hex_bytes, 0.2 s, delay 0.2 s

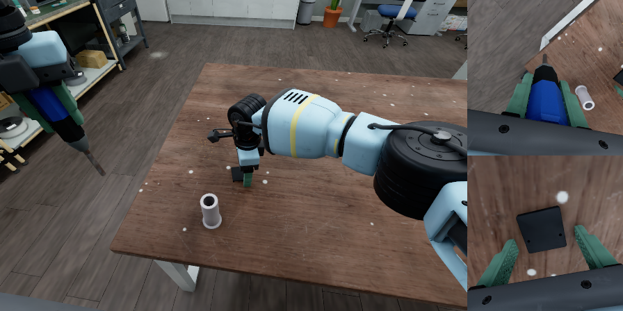R 33 493 380, 0 100 1, -12 0 99, 76. L -284 219 276, 0 100 0, 88 0 47, 33. Base. Head 8 48. Camera 1266, 0 74 67, 100 0 0

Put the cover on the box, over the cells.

8017FB802800800800A61800800800800800800FFF800800800800800
